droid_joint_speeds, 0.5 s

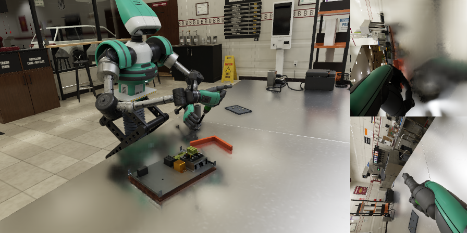R joints 42 41 -28 89 116 -43 50, 606 -109 225, -5 99 15, 90 11 -42, 0, tips 66 95 80, 22 46 77, 5 44 76, -11 41 75, -29 45 75. L joints 55 24 -81 103 7 -42 -12, 495 -104 4, 75 0 -66, 0 100 0, 0, tips 18 -39 107, 19 -51 108, 7 -45 65, -10 -42 58, -22 -41 53. Torso joints 209. Base. Camera 1034 -1159 484, -51 80 -32, 85 52 -6

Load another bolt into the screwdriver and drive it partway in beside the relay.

[0.09, -0.27, -0.18, -0.28, 0.07, -0.18, -0.08, 1.00, 0.000, 0.000, 0.000, 0.000, 0.000, 0.000, 0.000, 0.000, 0.000, 0.000, 0.000, 0.000, 0.000, 0.000, 0.000, -0.01, 0.00, 0.00, -0.01, -0.01, 0.01, 0.00, 1.00, 0.000, 0.000, 0.000, 0.000, 0.000, 0.000, 0.000, 0.000, 0.000, 0.000, 0.000, 0.000, 0.000, 0.000, 0.000, 0.001, 0.000, 0.000, 0.000]
